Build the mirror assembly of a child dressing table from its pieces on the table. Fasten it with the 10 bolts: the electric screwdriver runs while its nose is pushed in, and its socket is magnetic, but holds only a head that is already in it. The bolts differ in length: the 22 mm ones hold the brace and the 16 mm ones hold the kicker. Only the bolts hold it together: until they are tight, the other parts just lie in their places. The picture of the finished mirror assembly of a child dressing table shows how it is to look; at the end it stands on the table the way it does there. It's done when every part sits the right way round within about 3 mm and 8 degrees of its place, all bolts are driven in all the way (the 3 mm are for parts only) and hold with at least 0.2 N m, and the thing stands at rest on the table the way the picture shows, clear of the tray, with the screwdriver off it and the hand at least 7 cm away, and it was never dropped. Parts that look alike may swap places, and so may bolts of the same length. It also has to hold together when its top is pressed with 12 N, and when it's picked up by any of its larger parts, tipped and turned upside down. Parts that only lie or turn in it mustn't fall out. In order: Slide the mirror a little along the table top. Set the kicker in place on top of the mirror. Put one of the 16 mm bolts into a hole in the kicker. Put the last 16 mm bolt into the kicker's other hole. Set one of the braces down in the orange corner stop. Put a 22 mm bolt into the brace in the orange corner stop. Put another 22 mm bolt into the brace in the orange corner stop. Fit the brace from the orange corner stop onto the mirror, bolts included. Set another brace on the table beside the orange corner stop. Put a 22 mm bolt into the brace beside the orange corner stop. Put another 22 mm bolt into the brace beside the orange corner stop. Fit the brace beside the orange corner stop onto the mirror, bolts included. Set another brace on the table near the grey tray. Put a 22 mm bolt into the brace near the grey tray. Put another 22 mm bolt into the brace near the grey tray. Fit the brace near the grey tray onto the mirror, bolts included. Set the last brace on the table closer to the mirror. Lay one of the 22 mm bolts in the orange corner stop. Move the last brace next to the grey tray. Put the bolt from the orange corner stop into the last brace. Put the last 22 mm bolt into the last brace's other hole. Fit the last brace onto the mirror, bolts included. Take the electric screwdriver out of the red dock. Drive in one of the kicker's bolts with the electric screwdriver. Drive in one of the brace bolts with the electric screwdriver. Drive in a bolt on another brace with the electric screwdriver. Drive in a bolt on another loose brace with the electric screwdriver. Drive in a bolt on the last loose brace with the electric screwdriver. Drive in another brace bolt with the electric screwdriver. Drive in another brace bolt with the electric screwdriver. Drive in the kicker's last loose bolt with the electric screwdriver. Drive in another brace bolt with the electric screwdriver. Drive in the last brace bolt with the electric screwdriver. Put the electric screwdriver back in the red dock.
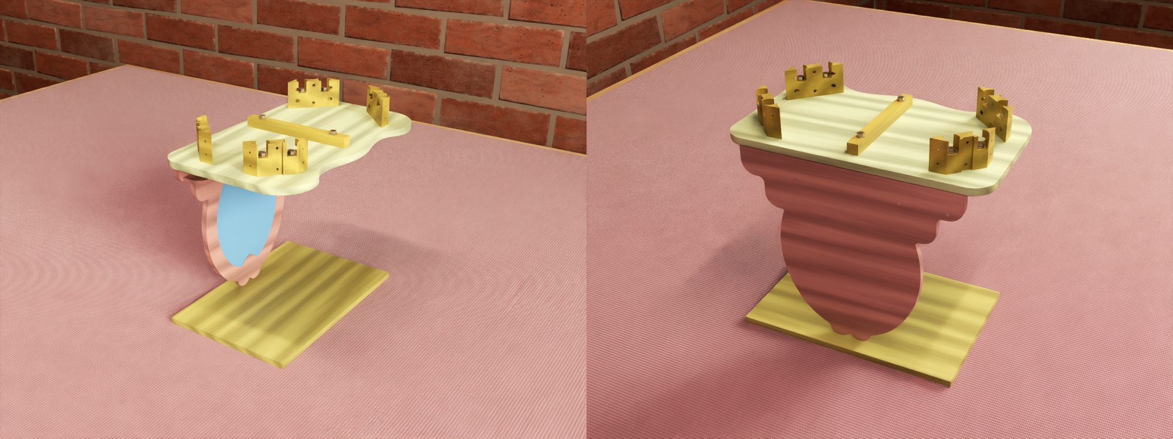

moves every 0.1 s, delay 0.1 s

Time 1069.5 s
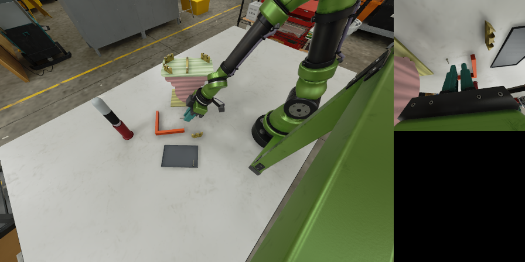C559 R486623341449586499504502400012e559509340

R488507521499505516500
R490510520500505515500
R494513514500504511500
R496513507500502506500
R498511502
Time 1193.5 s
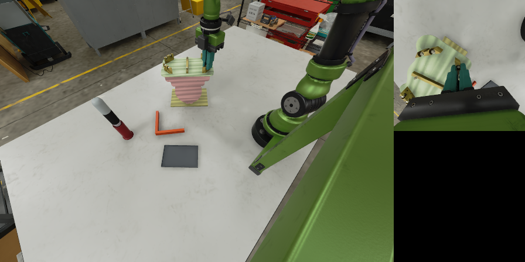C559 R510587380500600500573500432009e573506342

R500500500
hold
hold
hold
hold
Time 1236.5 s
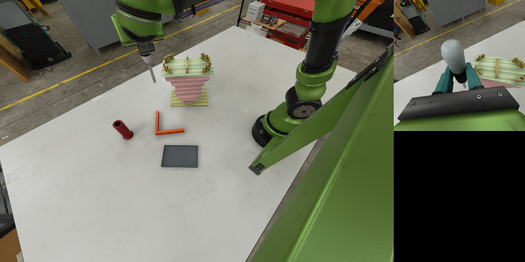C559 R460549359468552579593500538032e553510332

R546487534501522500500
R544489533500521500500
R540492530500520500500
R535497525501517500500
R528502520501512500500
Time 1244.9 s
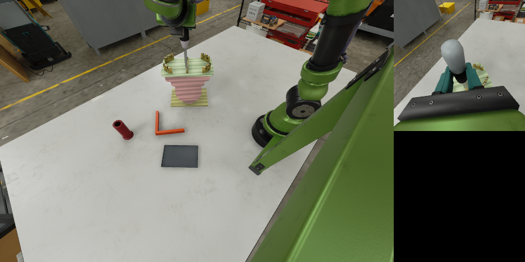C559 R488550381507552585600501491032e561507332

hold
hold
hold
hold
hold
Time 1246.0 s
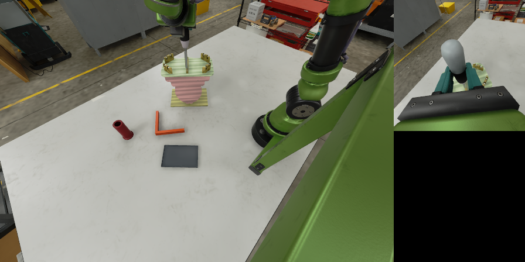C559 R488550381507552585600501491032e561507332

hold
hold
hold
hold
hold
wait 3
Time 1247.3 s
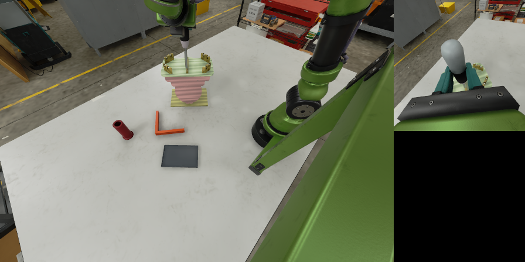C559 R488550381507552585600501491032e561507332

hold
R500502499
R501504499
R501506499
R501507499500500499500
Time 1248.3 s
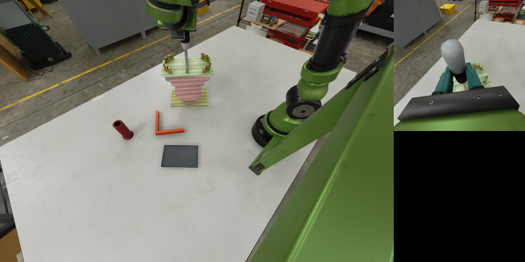C559 R488551380507550586600500492032e561507332

hold
hold
hold
hold
hold
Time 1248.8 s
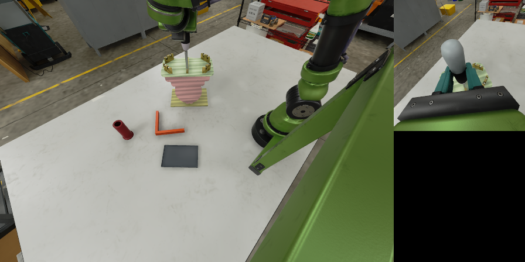C559 R489552380507550586600501491032e561507332

R501507500
hold
hold
hold
hold
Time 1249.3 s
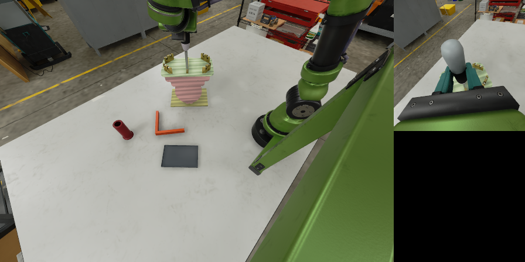C559 R489552380507550586600501491032e561507332

hold
R501507501
hold
hold
hold
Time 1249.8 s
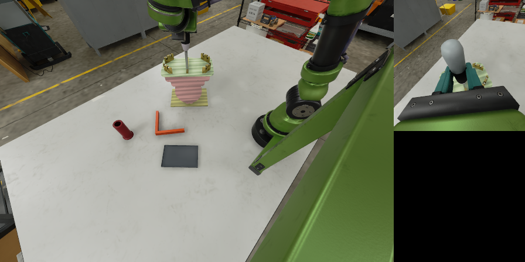C559 R489552380507550586600501492032e561507332

hold
hold
R501506501
hold
R501506501
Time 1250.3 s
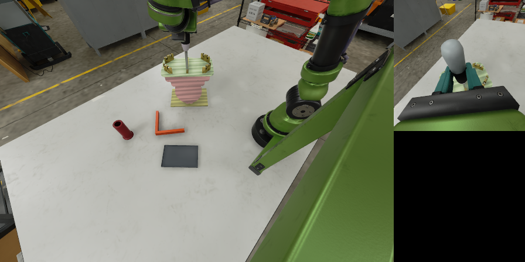C559 R489552381507551586600501492032e561507332

hold
R501507500
hold
hold
hold
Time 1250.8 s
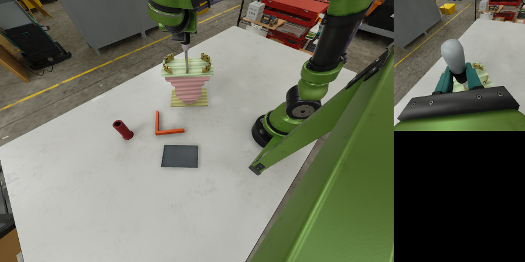C559 R489552380507550586600501492032e561507332

hold
hold
hold
hold
hold
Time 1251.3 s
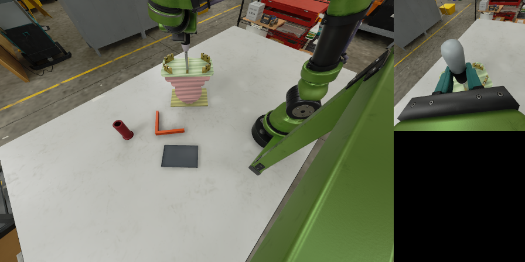C559 R489553380507550586600501492032e561507332

R501507500
hold
R501507501
hold
hold
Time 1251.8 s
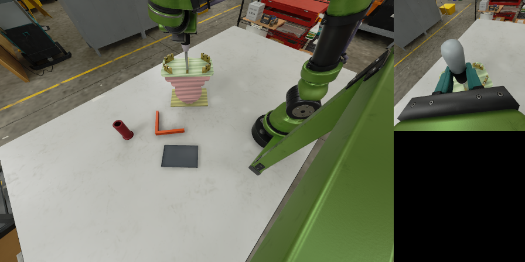C559 R489553380507550586600501492032e561507332

hold
hold
hold
hold
hold
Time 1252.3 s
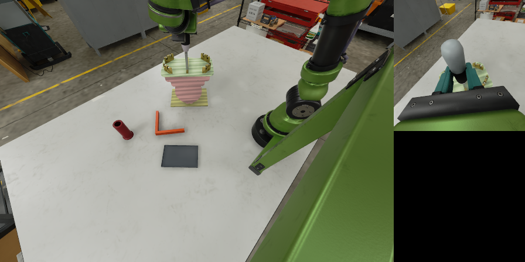C559 R489553381507551586600501492032e561507332

hold
hold
hold
hold
R501506500
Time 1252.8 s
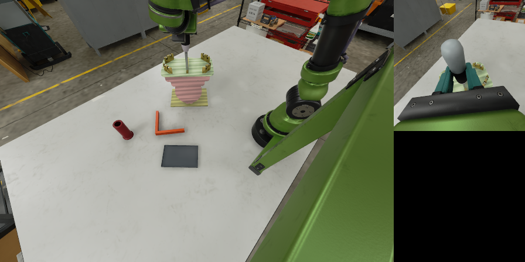C559 R489553381506550586600500492032e561507332

hold
R501505500
hold
hold
hold
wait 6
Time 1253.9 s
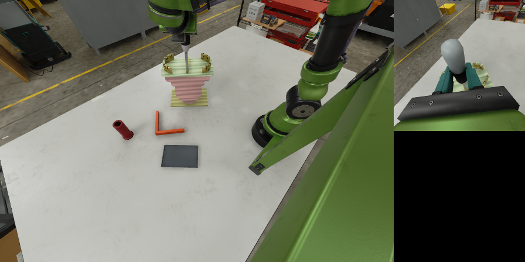C559 R489553381507550586600501492032e561507332

hold
hold
hold
hold
hold
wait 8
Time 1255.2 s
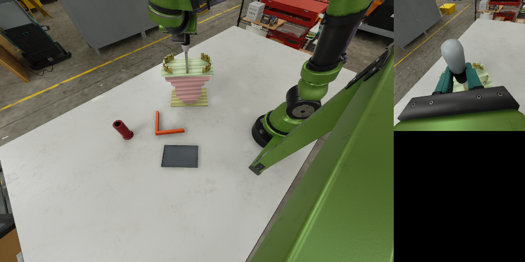C559 R489553381507550586600501491032e561507332

hold
hold
hold
hold
hold
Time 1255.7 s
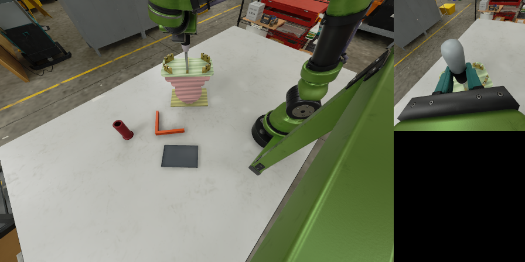C559 R489553381507550586600501491032e561507332

hold
hold
hold
hold
hold
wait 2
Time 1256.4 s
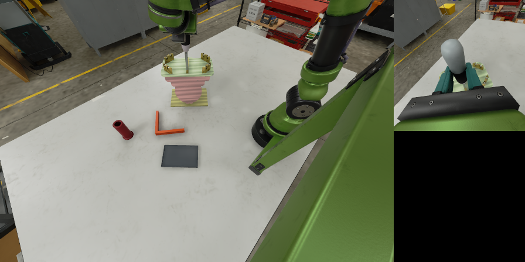C559 R489553381507550586600501491032e561507332

hold
hold
hold
hold
hold
hold
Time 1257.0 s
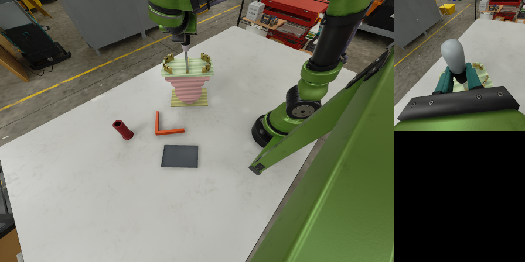C559 R489553381507550586600501491032e561507332

hold
hold
hold
hold
hold
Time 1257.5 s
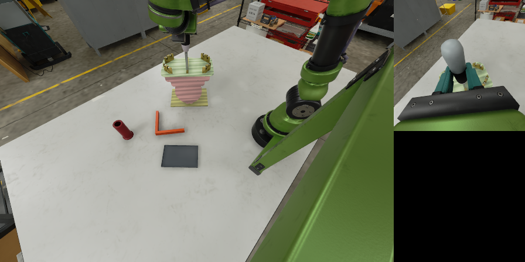C559 R489553381507550586600501491032e561507332

hold
hold
hold
hold
hold
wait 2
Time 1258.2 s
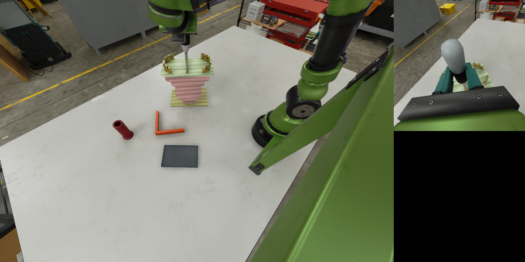C559 R489553381507550586600501491032e561507332

hold
hold
hold
hold
hold
hold
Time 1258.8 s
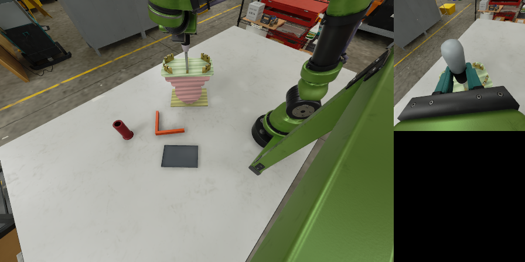C559 R489553381507550586600501491032e561507332

hold
R504504501499500503500
R510501501499500508500
R515499502499500512500
R517501501499500513500
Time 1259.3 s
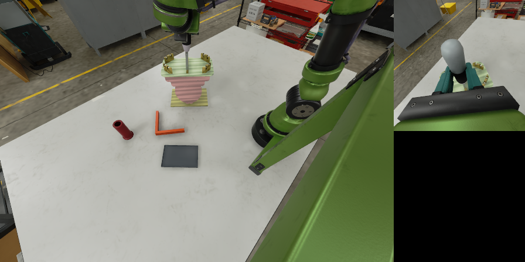C559 R491553381504551586599506492032e564506332

R518503501499500514500
R518504500499501514500
R516505499499501513500
R514506499500501512500
R511505500499500510500
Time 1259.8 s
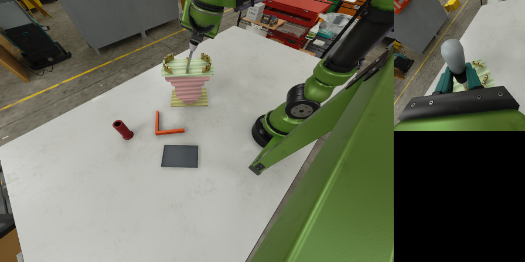C559 R500554381490551585595531492032e580504326

R508503500499500507500
R505501500
R502499500499500501500
R500496500
R500491499500500498500
